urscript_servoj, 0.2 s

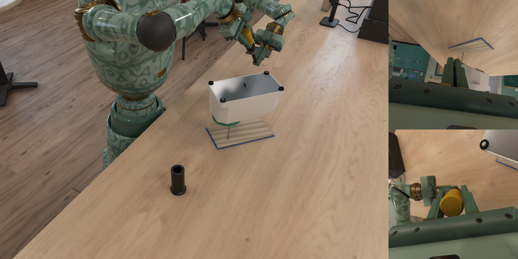R joints 116 21 -92 116 -129 70 -89, 485 65 273, 43 50 -75, 1 -84 -55, 32. L joints 70 53 -61 98 140 -83 138, 493 158 145, -12 -76 -64, 99 -15 0, 3. Torso joints 246. Base. Camera 835 -935 786, -37 65 -66, 87 50 1
servoj([2.0245, 0.3731, -1.6048, 2.0222, -2.2463, 1.2273, -1.5484]) # right
rq_move(181) # right
servoj([1.2136, 0.9269, -1.0656, 1.7089, 2.4513, -1.4555, 2.4086]) # left
rq_move(249) # left
set_torso([0.246])
set_base([0.000, 0.000, 0.0000])

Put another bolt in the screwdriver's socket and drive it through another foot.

servoj([2.0148, 0.3639, -1.6111, 2.0202, -2.2639, 1.2219, -1.5344]) # right
rq_move(204) # right
servoj([1.2144, 0.9272, -1.0635, 1.7111, 2.4569, -1.4542, 2.4085]) # left
rq_move(254) # left
set_base([0.000, 0.000, 0.0001])
